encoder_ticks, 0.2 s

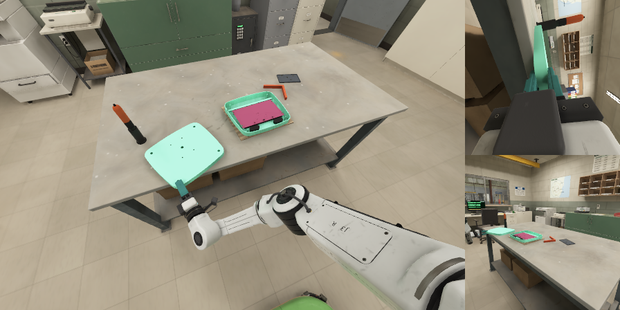R joints 12 41 -125 58 -58 -74 48, 829 285 771, 97 24 0, 0 0 100, 22. Torso joints 476. Base. Head -20 56. Camera 509 171 1385, 52 -19 -83, -34 -94 0
2189,2511,627,2709,1391,1211,2597,22,476,0,0,2048,1822,2686

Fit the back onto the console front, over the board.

2199,2515,625,2729,1393,1212,2583,0,476,0,0,2048,1823,2686
